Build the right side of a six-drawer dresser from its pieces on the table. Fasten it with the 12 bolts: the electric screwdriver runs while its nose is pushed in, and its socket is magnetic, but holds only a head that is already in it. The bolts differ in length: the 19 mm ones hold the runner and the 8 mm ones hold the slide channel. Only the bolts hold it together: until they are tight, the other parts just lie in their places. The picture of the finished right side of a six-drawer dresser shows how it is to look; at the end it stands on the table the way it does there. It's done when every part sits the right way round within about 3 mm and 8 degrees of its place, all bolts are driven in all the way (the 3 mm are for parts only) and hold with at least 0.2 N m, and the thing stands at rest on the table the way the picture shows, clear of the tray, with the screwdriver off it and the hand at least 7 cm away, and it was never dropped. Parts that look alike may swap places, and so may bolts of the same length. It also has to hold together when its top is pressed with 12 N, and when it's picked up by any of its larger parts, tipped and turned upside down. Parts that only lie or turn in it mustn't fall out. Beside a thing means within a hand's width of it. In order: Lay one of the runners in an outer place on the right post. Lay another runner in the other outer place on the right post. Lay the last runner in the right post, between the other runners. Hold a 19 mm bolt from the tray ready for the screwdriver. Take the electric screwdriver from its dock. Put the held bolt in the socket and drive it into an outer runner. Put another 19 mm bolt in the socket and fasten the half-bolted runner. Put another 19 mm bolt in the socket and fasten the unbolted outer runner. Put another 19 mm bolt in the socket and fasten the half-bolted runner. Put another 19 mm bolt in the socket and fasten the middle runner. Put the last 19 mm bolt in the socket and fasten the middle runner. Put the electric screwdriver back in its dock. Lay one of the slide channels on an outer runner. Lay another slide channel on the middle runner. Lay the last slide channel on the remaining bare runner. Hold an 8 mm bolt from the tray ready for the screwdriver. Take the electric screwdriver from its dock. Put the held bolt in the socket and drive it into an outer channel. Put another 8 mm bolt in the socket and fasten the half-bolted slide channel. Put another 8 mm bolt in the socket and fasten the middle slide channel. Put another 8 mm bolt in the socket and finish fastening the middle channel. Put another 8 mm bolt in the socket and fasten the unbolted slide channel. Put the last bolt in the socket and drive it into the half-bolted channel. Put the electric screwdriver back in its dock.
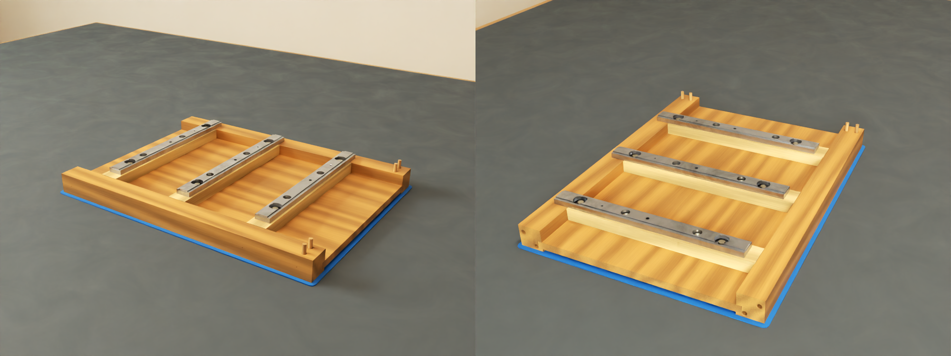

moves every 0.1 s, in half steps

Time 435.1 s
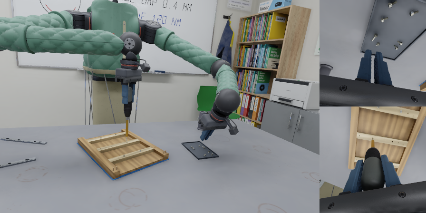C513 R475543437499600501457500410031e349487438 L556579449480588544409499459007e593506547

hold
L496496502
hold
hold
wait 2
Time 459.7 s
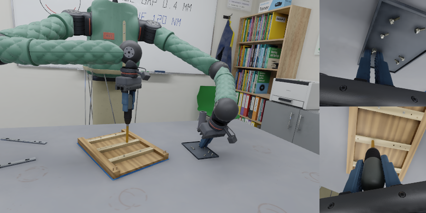C513 R475550436500600500457500410031e349499442 L556588449480588543409500458009e591509546

hold
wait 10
L499500503500500500503
L499498503500500500503
L502498504500500500503
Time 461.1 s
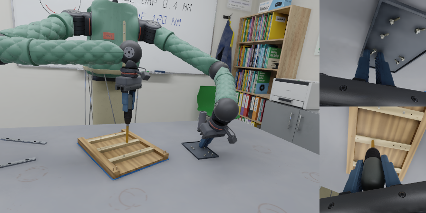C513 R475550436500600500457500410031e349499442 L556588449480588543409500458012e591509546

L502498504500500500488
hold
hold
hold
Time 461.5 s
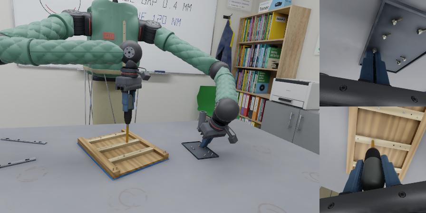C513 R476550436500600500457500410031e349499442 L557588449479588543409500458002e591509546

hold
hold
hold
hold
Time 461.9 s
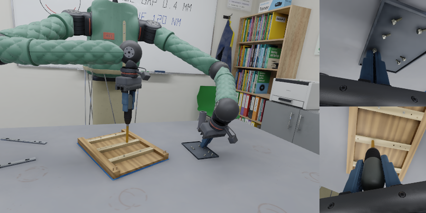C513 R476550436500600500457500410031e349499442 L557588449480588543409500458002e591509546

hold
hold
hold
hold
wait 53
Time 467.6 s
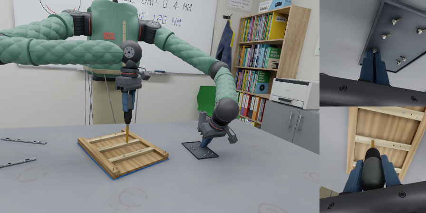C513 R476550436500600500457500410031e349499442 L557588449479588543409500458002e591509546

L496490502
L492466502
L485448501492500497500
L472456493474502492500
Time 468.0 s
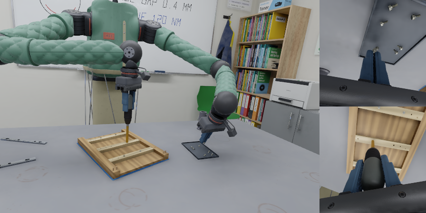C513 R476550436500600500457500410031e349499442 L555581449481590539409499458002e593507548

L459472488459504488500
L447482486451504486500
L441484484447504486500e515500533
L441486484448504485500
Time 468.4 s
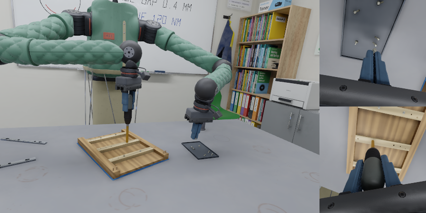C513 R475550436500600500457500410031e349499442 L544578445492600505408495462002e598505557

R496504502 L444486485448504485500
R498492501 L440484482448504485500
R498478501 L440478482448504483500
R498462501 L439478484449506482500
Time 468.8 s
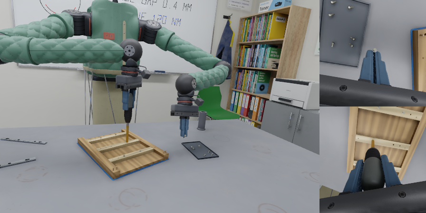C513 R476548436499600501457500410031e350498441 L532575441504595468406493467002e600507563

R506444499 L439476484449506480500
R530434497 L439476487450504479500
R556436498 L441476488450502479500
R576442497 L446480488453502480500
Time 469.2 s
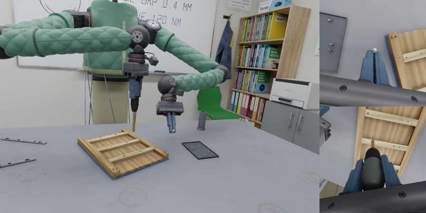C513 R484535436499600501457500410031e357493439 L520571438516576437404496472002e597514565

R586446499 L450480488456502481500
R586448499497500499500 L461482492464502484500
R585448502 L470486497474500488500
R582450501 L482490500
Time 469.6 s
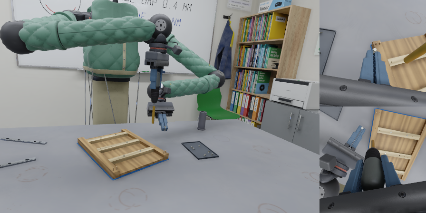C513 R503525435499600500457500410031e376487437 L512568437522558421404500473002e592522565

R571464500
R548492499
R522514500
R503514501
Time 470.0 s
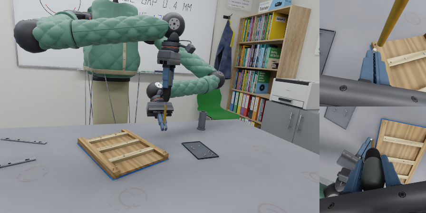C513 R512525435499600500457500410031e387486437 L512568437522558421404500473002e592523565

hold
hold
hold
R498496501
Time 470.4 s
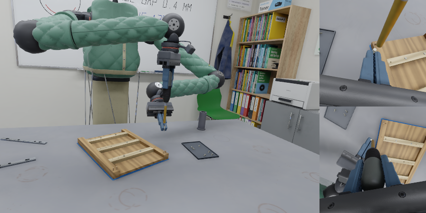C513 R512525435500600500457500410031e387486437 L512568437522558421404500473002e592523565

hold
hold
hold
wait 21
R500496504
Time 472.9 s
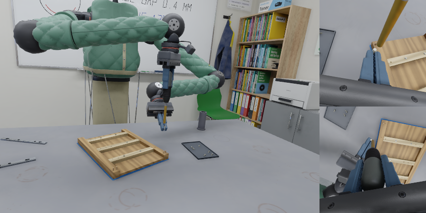C513 R512525435500600500457500410031e387486437 L512568437522558421404500473002e592523565

R503498507
R503502507
R500506504
R497508504 L496496502
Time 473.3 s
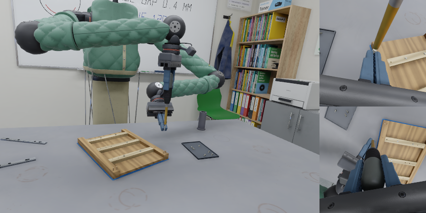C513 R513527436500600500457500410031e388487438 L513568437522558421404500473002e592523565

R496510502
R496506502
R499502503
R497500504
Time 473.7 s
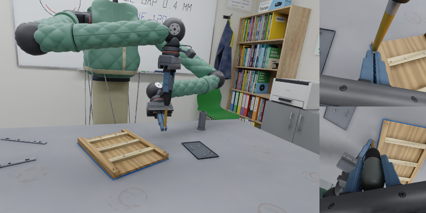C513 R513528436499600500457499410031e388488438 L512568437522558422404500473002e592523565

R496498502 L498494501
hold
hold
R498498501
hold
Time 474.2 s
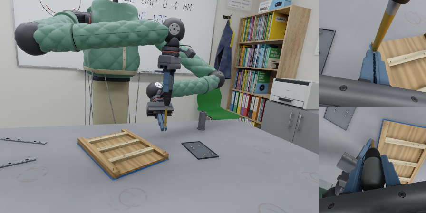C513 R513528436500600500457500410031e387488438 L512568437522558422404500473002e592523565

hold
R497498504
hold
hold
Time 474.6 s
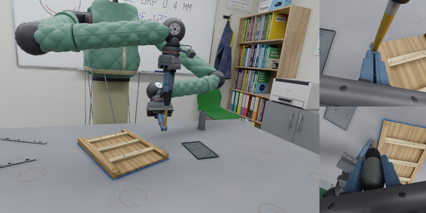C513 R513528436500600499457499410031e388487438 L512568437522558422404500473002e592523565

Re505482497
R496496502
hold
R496500502
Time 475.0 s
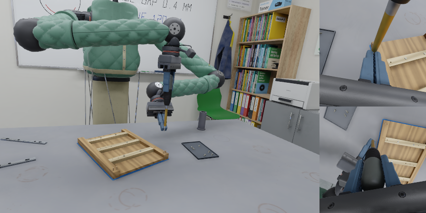C513 R513528436500600500457500410031e387484437 L512568437522558422404500473002e592522565

hold
hold
R496496502
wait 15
R497498504
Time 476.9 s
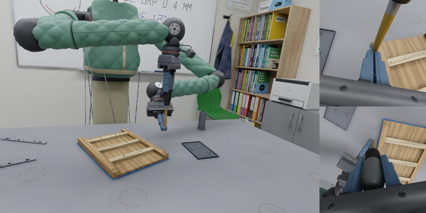C513 R513528436500600500457500410031e387485437 L512568437522558422404500473002e592522565

R496498502
hold
hold
R498496501
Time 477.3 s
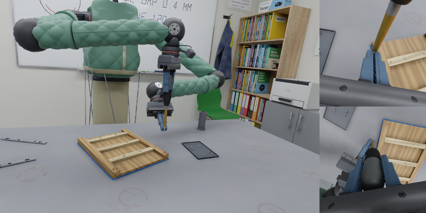C513 R513528436500600500457500410031e387485437 L512568437522558422404500473002e592522565

hold
hold
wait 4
Re506492499
hold
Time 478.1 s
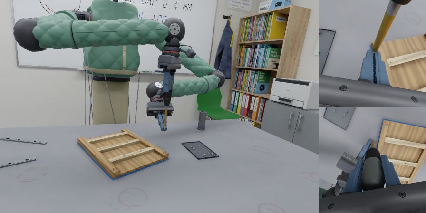C513 R513528435499600500457500410031e387484437 L512568437522558422404500473002e592522565

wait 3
R496498502
hold
R496496502
hold
hold
R499498503
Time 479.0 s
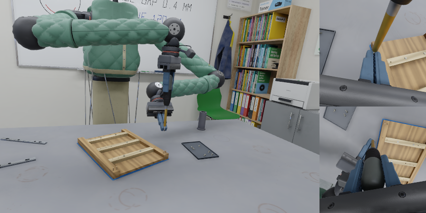C513 R513528436500600500457500410031e387483437 L512568437522558422404500473002e592522565

hold
hold
R496496502
hold
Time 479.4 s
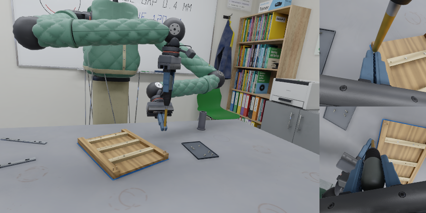C513 R513528436500600500457499410031e387483437 L512568437522558422404500473002e592522565

hold
hold
R498498501
hold
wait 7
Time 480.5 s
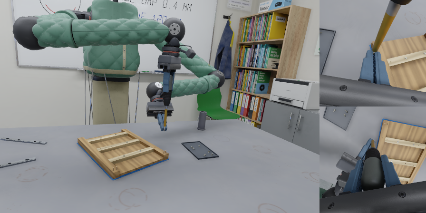C513 R513528435500600500457500410031e387483437 L512568437522558422404500473002e592522565

R496496502500490500500
R497496504500468500500
R497496504500450500500
R496498502500444500500
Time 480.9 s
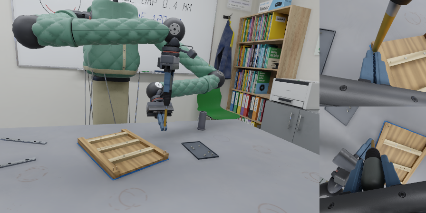C513 R513528436499600499476499403031e387482437 L512568437522558422404500473002e592522565

R496498502502444499500
R498496501500444500500
R498496501500442500500
R496496502500444500500
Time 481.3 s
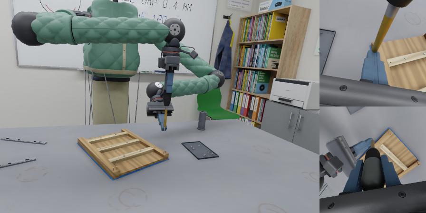C513 R513529436499600500518500402031e387479436 L512568437522558421404500473000e592522565

R496496502500444500500
R496496502500444500500
R496496502500454500500
R496496502500478500500
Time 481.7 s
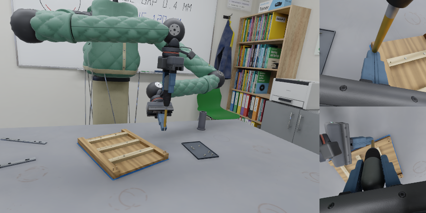C513 R513529436500600500554500416031e386477436 L512568437522558421404500473000e592522565

R498496501500494500500
hold
hold
hold
R496498502
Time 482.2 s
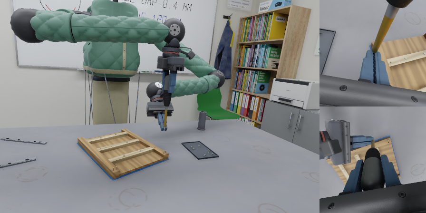C513 R513529436500600500556500417031e386477436 L512568437522558422404500473002e592522565

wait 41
L498496501499500498514
L498496501499500498507
hold
hold
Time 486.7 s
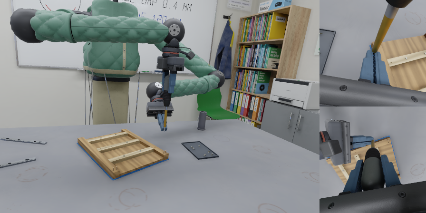C513 R513529436500600500556500417031e386477436 L512568436522558422404500473002e592522565

hold
hold
L497490512
L497476530
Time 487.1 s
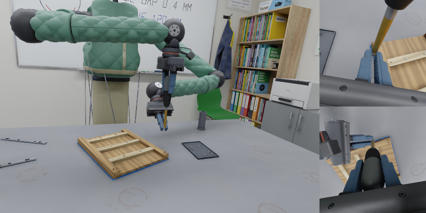C513 R513529436500600500556500417031e386477436 L512567437522558421404500473008e592522565

R490496494 L513466542505500502500
R474500479 L548470539516500506500
R450504469 L580474533523500507500
R421510473 L590478526528500507500
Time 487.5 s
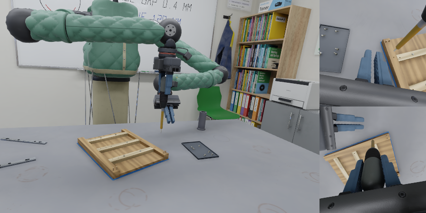C513 R508530432500600500556500417031e381477435 L522562445520566427404500473007e600513573

R398514482 L593476522528500507500
R389516486 L593474524528500507500
R394516486 L591476528528500507500
R396514487 L593476529526500508500
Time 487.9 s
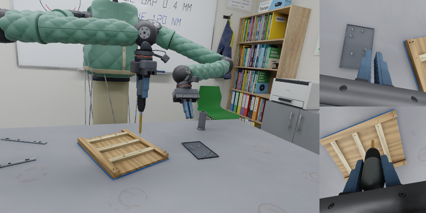C513 R487534428500600499556499417031e360479435 L541557450516580442404500473007e609498582

R394516486 L599476531528500507500
R397514489e411502513 L593478529528500507500
R409520490 L594476526528500507500
R442528494502500499500 L591478528528500507500
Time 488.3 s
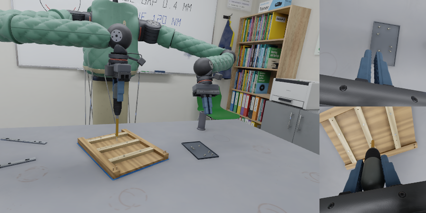C513 R466539425500600499557500417031e339480438 L562553456512590459404500473007e614487591

R471528499 L591476528528500507500
R489514501 L590476526526500508500
L592476525526500508500
R498494501 L592474525528500507500
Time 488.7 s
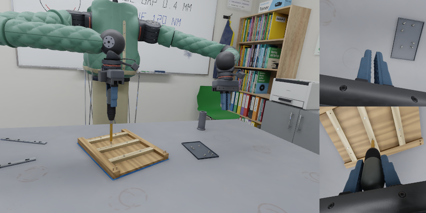C513 R462543425500600500556500417031e336482439 L583548462506597477404499473007e616480595

L587474525528500507500
L585474524525500506500
L573478523522500505500e500488478
L556482520517500503500
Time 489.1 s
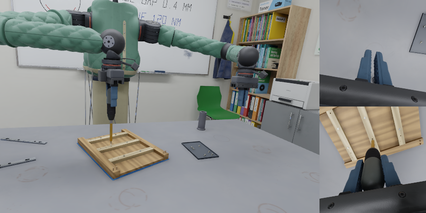C513 R462543425500600500556500417031e336482440 L601544467500600495404499474007e616476595

L537486513512500501500
hold
L502496504
hold
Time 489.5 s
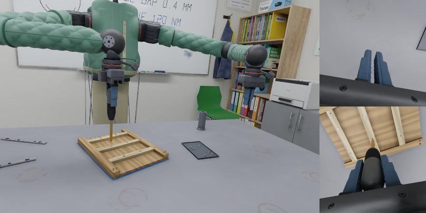C513 R462543425500600500556500417031e336482439 L606542468499600500404499474007e616475594

hold
hold
hold
hold
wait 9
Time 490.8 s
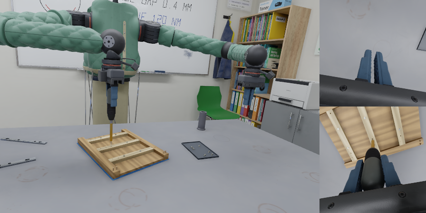C513 R462543425500600500556500417031e336482439 L606543468500600500404500474007e616475595

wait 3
R499498503
R500500504
R498502505
R497500504
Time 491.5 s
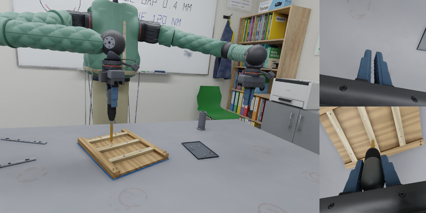C513 R462544425500600500556500417031e336482440 L606543468500600500404500474007e616475595

R496500502
R498502501
R498502501
R498502501
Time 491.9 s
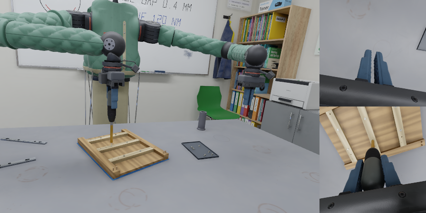C513 R462545425500600500556500417031e336483440 L606543468500600500404500474007e616475595

R496502502
R496504502
R498504501
R498502501
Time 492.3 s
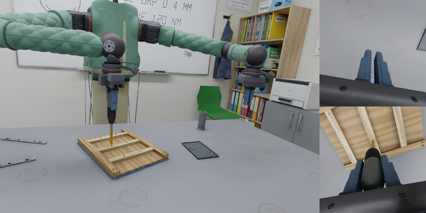C513 R462547425500600500556500417031e336484440 L606543468500600500404500474007e616475595

R498502501
R498502501
R499500503
R497500504
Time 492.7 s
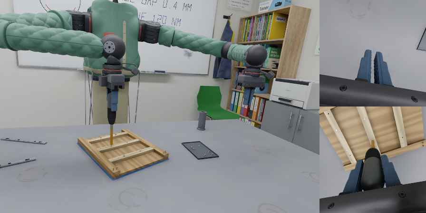C513 R462547425500600500556500417031e336484440 L606542468500600500404500474007e616475594

R496500502
hold
R497500499
R498498501
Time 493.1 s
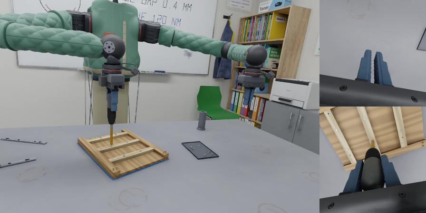C513 R462547425500600500556500417031e336484440 L606543468500600500404500474007e616475594

hold
hold
hold
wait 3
Re511542508
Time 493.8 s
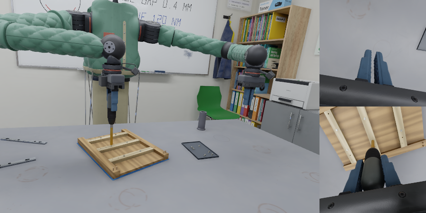C513 R462547425500600500556500417031e336484440 L606542468500600500404500474007e616475594

hold
hold
hold
hold
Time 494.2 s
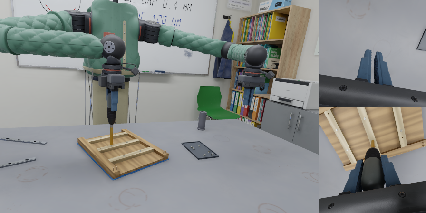C513 R462547425500600500556500417031e336489441 L606542468500600500404500474007e616475594

L498496501
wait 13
R496500502
R496504502
R496506502
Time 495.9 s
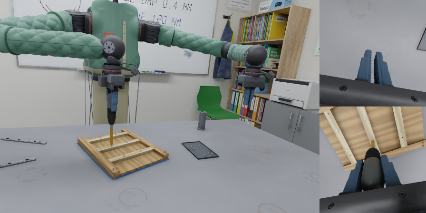C513 R462548425500600500556500417031e336489441 L606542468500600500404500474007e616475594

hold
R498504501
hold
hold
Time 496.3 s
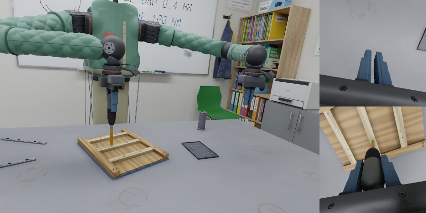C513 R462548425500600500556500417031e336489441 L606542468500600500404500474007e616475594

hold
hold
R496504502
hold
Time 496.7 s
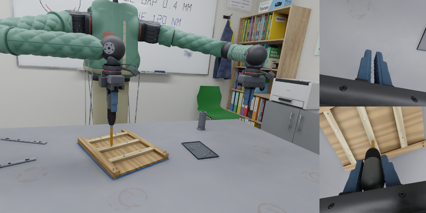C513 R462548425500600500556500417031e336489441 L606542468500600500404500474007e616475594

R496506502
hold
R498506501
hold
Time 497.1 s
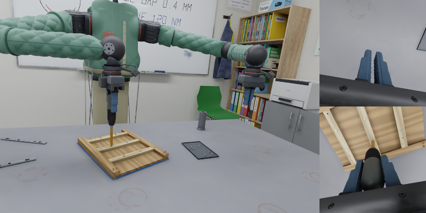C513 R462549425500600500556500417031e336489441 L606542468500600500404500474007e616475594

R496506502
R496506502
hold
R498506501
